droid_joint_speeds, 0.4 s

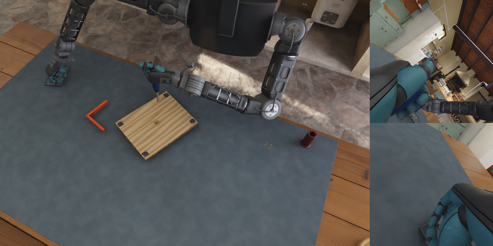R joints 8 106 -74 78 29 3 106, 252 -815 26, -1 3 -100, 70 -71 -3, 0, tips 18 38 106, 20 51 108, 6 44 67, -10 42 60. L joints 33 3 -62 110 73 -32 57, 268 -283 338, -67 -74 3, -74 67 -4, 0, tips 54 -100 78, 22 -39 75, 5 -39 76, -11 -36 74. Torso joints 317. Base. Camera 1037 95 1172, -52 -15 -84, -27 96 0

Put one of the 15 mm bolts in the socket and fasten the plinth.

[0.08, 0.04, -0.03, 0.09, -0.20, 0.42, -0.33, 1.00, 0.000, 0.000, 0.000, 0.000, 0.000, 0.000, 0.000, 0.000, 0.000, 0.000, 0.000, 0.000, 0.00, 0.00, 0.00, 0.00, 0.00, 0.00, 0.00, 1.00, 0.000, 0.000, 0.000, 0.000, 0.000, 0.000, 0.000, 0.000, 0.000, 0.000, 0.000, 0.000, 0.000, 0.000, 0.000, 0.000]
